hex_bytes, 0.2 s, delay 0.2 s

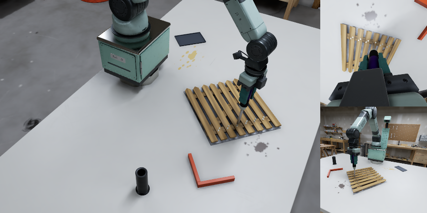R 314 785 800, -1 100 1, -75 0 -66, 29. Camera 958, 0 72 69, 100 0 0

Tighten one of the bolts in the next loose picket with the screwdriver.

7FB7FA80D800800800FFF
